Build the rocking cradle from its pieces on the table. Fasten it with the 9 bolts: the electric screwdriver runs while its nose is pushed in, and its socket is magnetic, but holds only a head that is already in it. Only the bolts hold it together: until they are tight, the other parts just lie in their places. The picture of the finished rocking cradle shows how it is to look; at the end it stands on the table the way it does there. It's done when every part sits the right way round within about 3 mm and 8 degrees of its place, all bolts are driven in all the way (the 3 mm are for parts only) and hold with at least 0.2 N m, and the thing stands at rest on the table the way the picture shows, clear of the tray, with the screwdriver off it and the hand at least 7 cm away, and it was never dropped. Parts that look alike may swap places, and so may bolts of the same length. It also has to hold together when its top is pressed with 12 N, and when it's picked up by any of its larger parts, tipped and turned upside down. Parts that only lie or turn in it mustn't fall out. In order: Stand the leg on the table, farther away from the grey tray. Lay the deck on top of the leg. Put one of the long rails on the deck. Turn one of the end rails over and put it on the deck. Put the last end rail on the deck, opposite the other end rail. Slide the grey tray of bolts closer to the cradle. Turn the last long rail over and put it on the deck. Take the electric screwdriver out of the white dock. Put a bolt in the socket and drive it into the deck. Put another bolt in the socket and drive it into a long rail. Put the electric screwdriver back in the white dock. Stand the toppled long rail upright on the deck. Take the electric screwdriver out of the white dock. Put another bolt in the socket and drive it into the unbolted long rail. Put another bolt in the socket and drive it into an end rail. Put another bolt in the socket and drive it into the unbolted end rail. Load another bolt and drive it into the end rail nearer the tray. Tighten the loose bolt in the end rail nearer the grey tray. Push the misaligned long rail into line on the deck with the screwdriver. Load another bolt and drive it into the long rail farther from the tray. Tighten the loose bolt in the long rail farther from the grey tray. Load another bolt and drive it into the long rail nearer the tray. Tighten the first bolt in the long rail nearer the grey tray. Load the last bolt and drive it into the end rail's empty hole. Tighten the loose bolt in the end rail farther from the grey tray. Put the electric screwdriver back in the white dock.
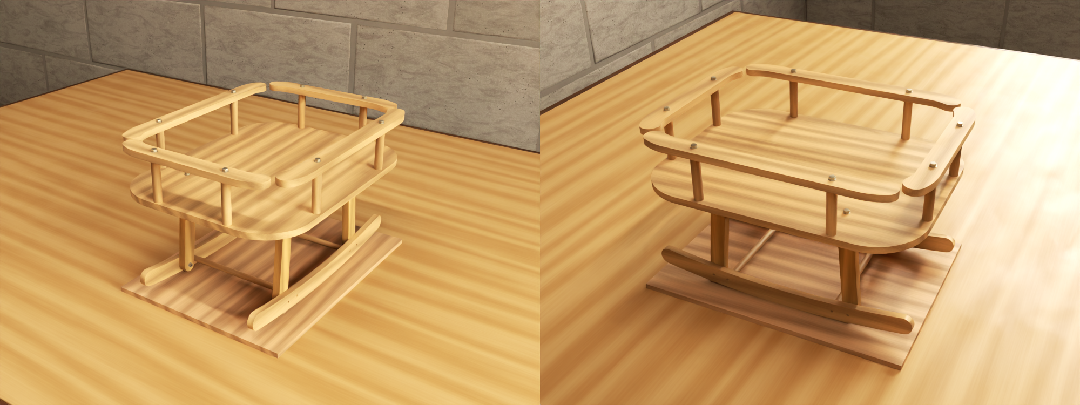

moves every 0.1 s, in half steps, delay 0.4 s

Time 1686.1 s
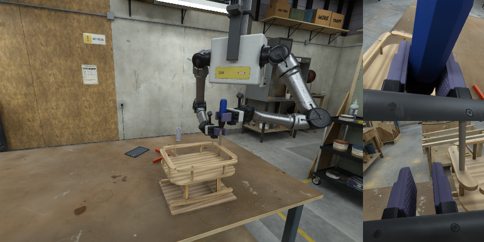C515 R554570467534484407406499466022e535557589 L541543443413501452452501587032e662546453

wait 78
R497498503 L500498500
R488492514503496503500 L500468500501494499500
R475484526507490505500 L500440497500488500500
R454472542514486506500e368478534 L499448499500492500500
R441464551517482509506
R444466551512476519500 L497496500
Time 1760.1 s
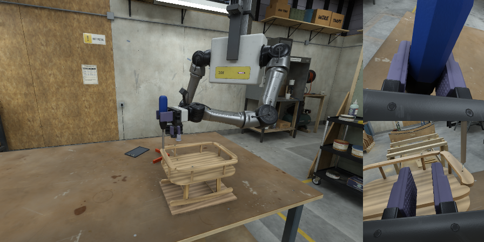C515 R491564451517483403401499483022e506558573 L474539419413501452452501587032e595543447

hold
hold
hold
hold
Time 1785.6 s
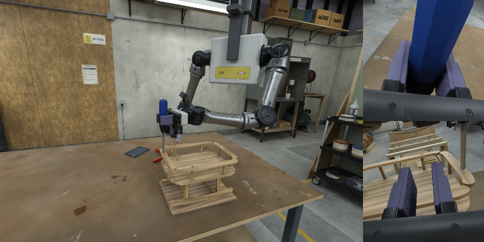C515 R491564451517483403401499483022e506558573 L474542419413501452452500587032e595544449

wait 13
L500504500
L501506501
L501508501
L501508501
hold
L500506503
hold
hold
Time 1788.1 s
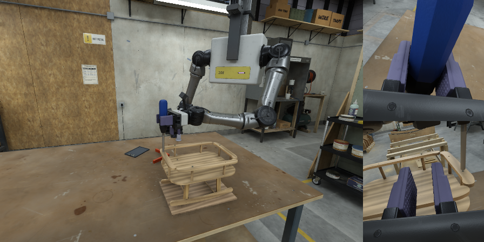C515 R491564451517483403401499483022e506558573 L474543419413501451451501587032e595545449

hold
L501506501
hold
hold
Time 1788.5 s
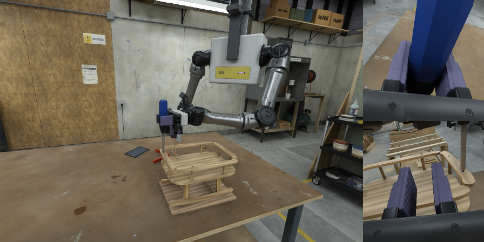C515 R491564451517483403401499483022e506558573 L473543419413501451451501587032e595545449

hold
hold
hold
hold
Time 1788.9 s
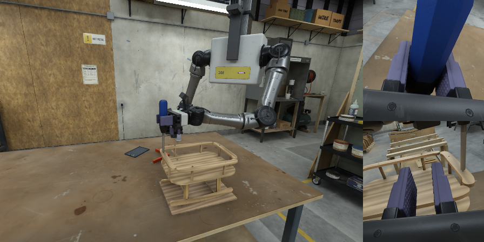C515 R491564451517483403401499483022e506558573 L474543419413501451451501587032e595545450

hold
hold
hold
hold
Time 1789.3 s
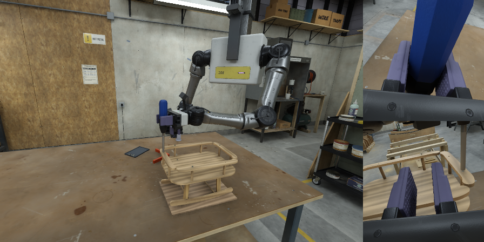C515 R491564451517483403401499483022e506558573 L474543419413501452452501587032e595545450

hold
hold
hold
hold
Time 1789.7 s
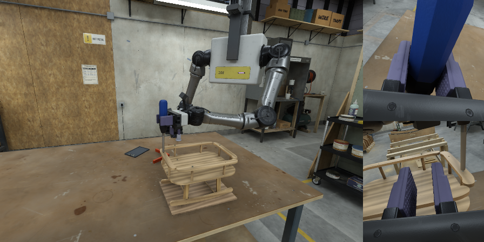C515 R491564451517483403401499483022e506558573 L474543419413501451452501587032e595545449

hold
hold
hold
hold
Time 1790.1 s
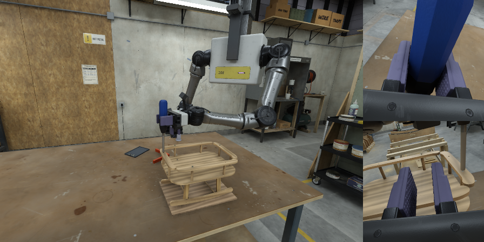C515 R491564451517483403401499483022e506558573 L474543419413501451451501587032e595545450

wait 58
L501508501
hold
hold
hold
hold
L500506500
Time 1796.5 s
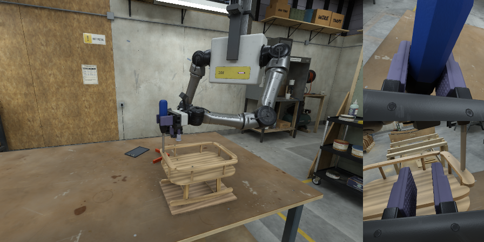C515 R491564451517483403401499483022e506558573 L474543419413501452452501587032e595545450

hold
hold
hold
hold
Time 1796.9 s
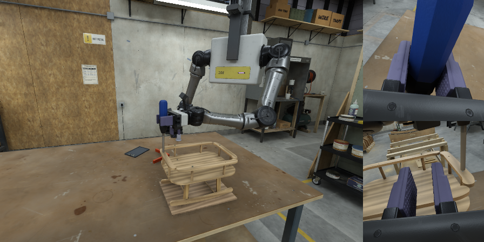C515 R491564451517483403401499483022e506558573 L474543419413501451452501587032e595545450

hold
hold
hold
hold
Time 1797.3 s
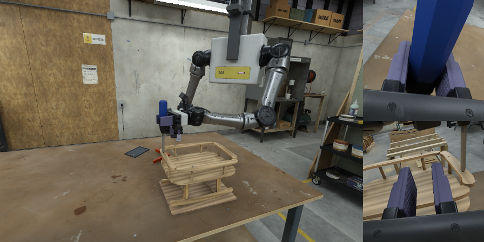C515 R491564451517483403401499483022e506558573 L473543419413501452452501587032e595545450

hold
hold
hold
hold
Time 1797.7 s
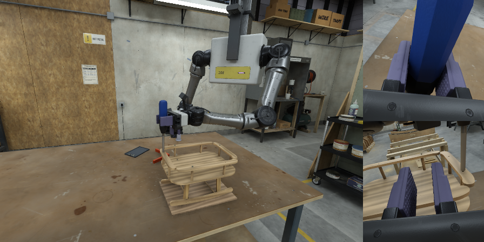C515 R491564451517483403401499483022e506558573 L473543419413501452452501587032e595545450

hold
hold
hold
hold
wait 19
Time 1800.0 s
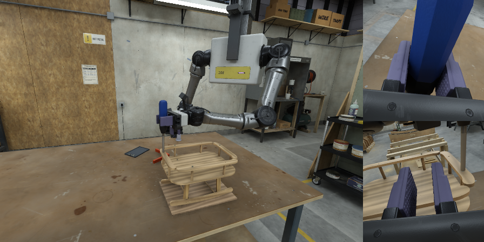C515 R491564451517483403401499483022e506558573 L473543419413501452452501587032e595545450

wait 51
R499500501500498506500 L503486500501496501500
R498500504502494517500 L504446499501492501500
R494504508504486531500 L501428499500490500500
R488510514509478546500 L497454497
R482520522515472554500
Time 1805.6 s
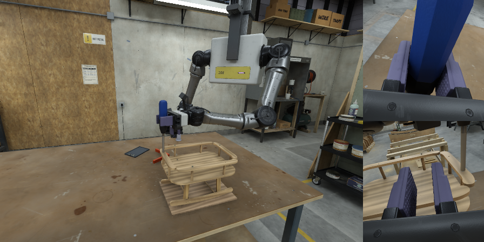C515 R491564451517483403402499483022e506558573 L473543419413501451451501587032e595545450

R477532532519470556500
R467546535523472555500 L500498500
R456558541529474552500
R443564547532476549500
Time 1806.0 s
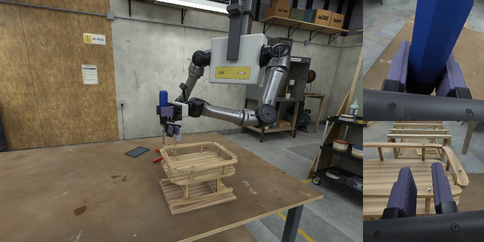C515 R489566453532495405408474470022e496554575 L474533419415501447447501585032e594542446

R434566552534480545500
R430564554532484541500e439444502
R427562551531488537500
R426560549530492535500 L500498500
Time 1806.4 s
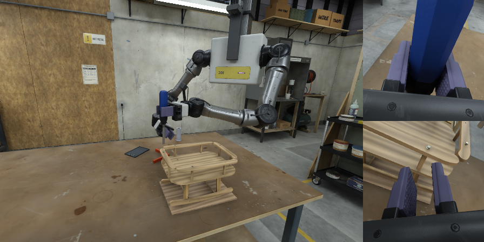C515 R482576462546528416432450446022e476543578 L474533419415501447447501585032e594542446

R427556548528494534500
R427552548527496532500
R426550549526498531500
R426550549526498531500
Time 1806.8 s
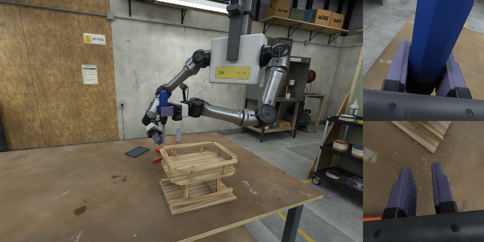C515 R466590473541559431455448428022e463531578 L474533419415501447447501585032e594542446

R423550549526500531500
R417548549524500529500
R417544552524500529500
R419540553523500531500
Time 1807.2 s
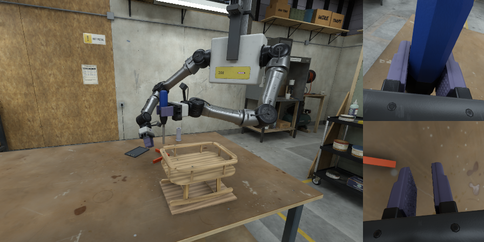C515 R451602484527580446469454417022e458526577 L474533419415501447447501585032e594542446

R418536556523500531500e492492488
R420530555524500529500
R420524555524500529500
R430520548520500525500
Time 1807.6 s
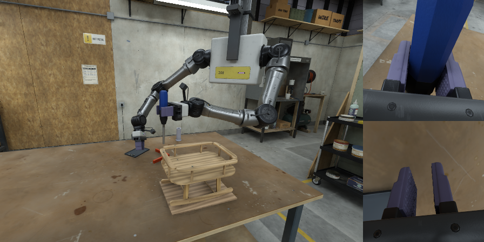C515 R433612495508592462478464409022e456524575 L474533419415501447447501585032e594542446

R447518537515500519500
R468512521509500513500
R486504508
hold
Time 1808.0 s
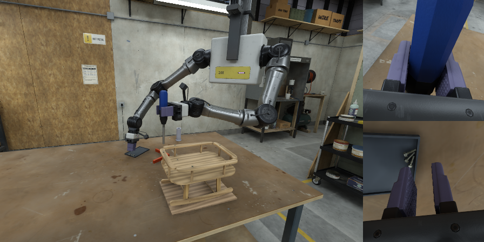C515 R416618507487597478485476404022e455523573 L474533419415501447447501585032e594542446

hold
hold
hold
hold
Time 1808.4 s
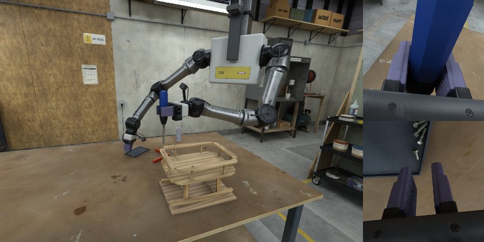C515 R410620511480597484486481403022e455524571 L474533419415501447447501585032e594542446

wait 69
R500502500500500500497
R500508500501500501496
R501514499501502501508
R501516499
R501516501500502500497
R501510501
hold
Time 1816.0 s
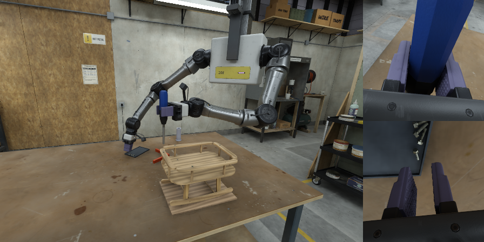C515 R410620511480597484486481403021e456525570 L474533419415501447447501585032e594542446

hold
R499500499500500500497
hold
hold
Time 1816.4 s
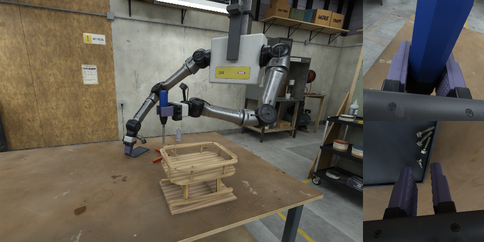C515 R411624511479597484485481403020e457527569 L474533419415501447447501585032e594542446

hold
hold
hold
R500500500500500500503
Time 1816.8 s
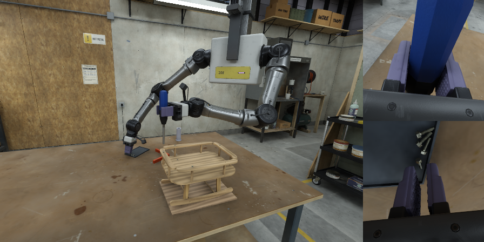C515 R411624511479597484485481403012e457527568 L474533419415501447447501585032e594542446

hold
hold
R500498500500500500497
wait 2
R499500499500500500496
hold
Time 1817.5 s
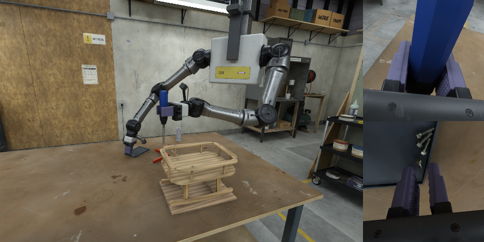C515 R411624511479597484485481403015e457527568 L474533419415501447447501585032e594542446

hold
R500500500
hold
hold
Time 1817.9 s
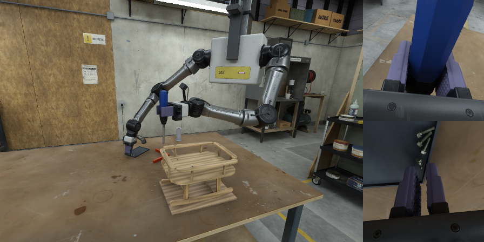C515 R411624511479597484485481403011e457527569 L474533419415501447447501585032e594542446

hold
R500502500
R497506500
R499510499
R500510500
R500508500
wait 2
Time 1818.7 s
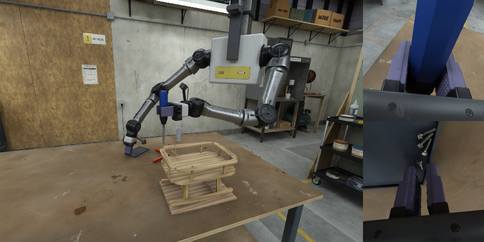C515 R410624511479597484485481403011e457527568 L474533419415501447447501585032e594542446

R500500500500500500497
R500500500499500501508
hold
hold
hold
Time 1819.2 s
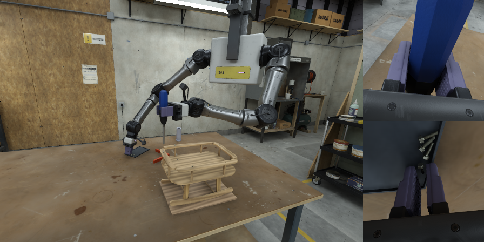C515 R411626511479597484485481403011e458528567 L474533419415501447447501585032e594542446

R499502499500500500497
hold
R499500499
R499500499500500500508
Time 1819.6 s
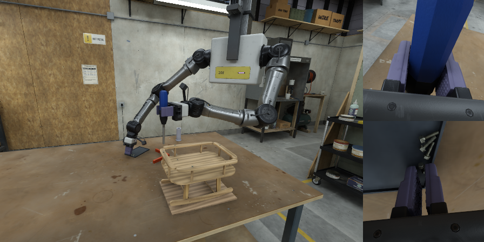C515 R411626511479596484485481403009e458528568 L474533419415501447447501585032e594542446

R500500497500500500497
R500500497
hold
hold
R500500500500500500508
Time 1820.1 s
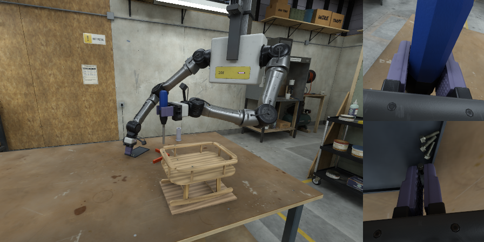C515 R411626511479596484485481403006e458528567 L474533419415501447447501585032e594542446

hold
hold
hold
hold
hold
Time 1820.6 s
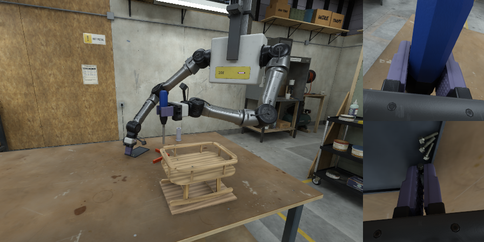C515 R411626511479597484485481403006e458528567 L474533419415501447447501585032e594542446

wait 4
R501500501
R507498505
R515498508
R519498509
R521498511
R519498512
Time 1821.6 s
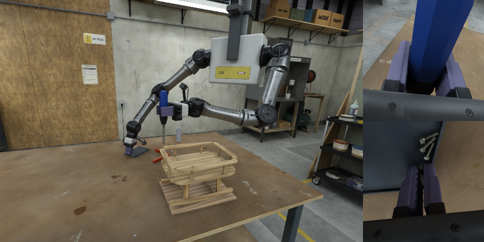C515 R411626511479597484485481403006e458528567 L474533419415501447447501585032e594542446

R516500512
R515502511
R513502505499500499515
R507502502499500499508
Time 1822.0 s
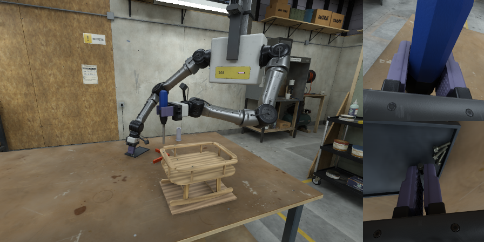C515 R415625514479596484485481403006e458527572 L474533419415501447447501585032e594542446

R501500501500500500500
R500500500
R501496501
R501482499e488484508
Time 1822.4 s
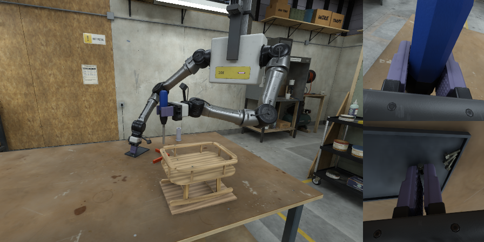C515 R418626515480597484485481403006e458526575 L474533419415501447447501585032e594542446

R500476500503500497508
R497480500510500493500
R500490497515498489500
R502494496518498487500
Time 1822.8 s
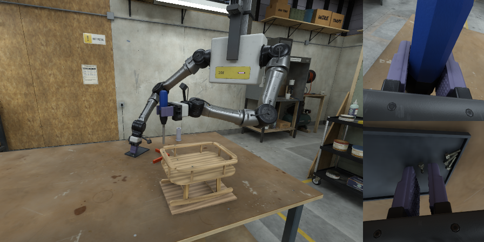C515 R419625516479597484485481403014e458526575 L474533419415501447447501585032e594542446

R503496497518500487500
R501498499513500488500
R500500500509500492500
hold
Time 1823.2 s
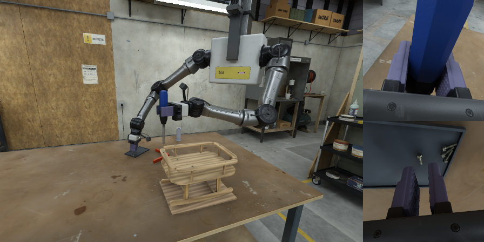C515 R419621516485598492485489402020e455523575 L474533419415501447447501585032e594542446

hold
hold
hold
hold
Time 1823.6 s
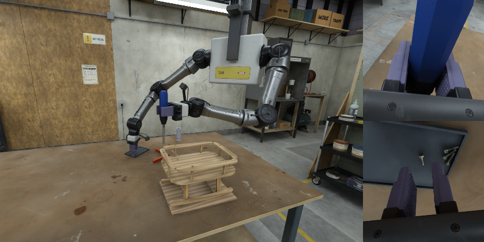C515 R419621515492600500485499401022e455524570 L474533419415501447447501585032e594542446

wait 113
R497504500501500499497
R492514500501502499496
R489522500500504500508
R490524501500504503497
R493520501501504501500
R496516501
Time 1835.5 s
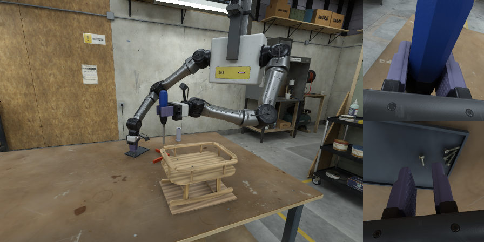C515 R419621515493600501485500401022e455524569 L474533419415501447447501585032e594542446

R497510500
R499506501500500500497
hold
R500506503500500500497
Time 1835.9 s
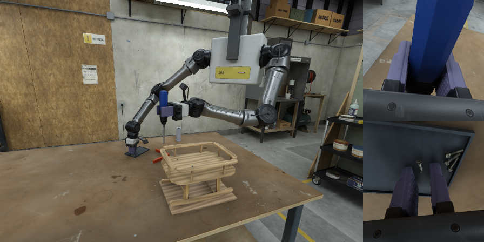C515 R417627516493600502481500402016e457528565 L474533419415501447447501585032e594542446

hold
R500506503501500501497
hold
R501506501500500503497
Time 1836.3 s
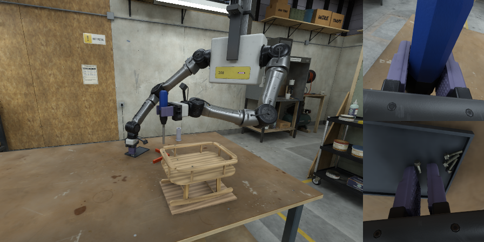C515 R416627515493600501481500402010e457528564 L474533419415501447447501585032e594542446

hold
hold
R501506501500500500508
hold
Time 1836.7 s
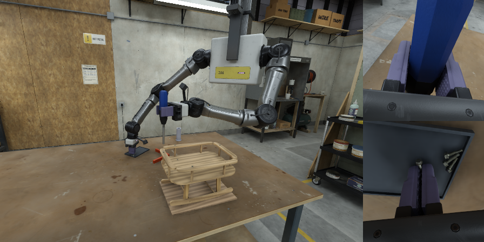C515 R416627515493600501481500402002e457528564 L474533419415501447447501585032e594542446

hold
R501506501501500501500
hold
hold
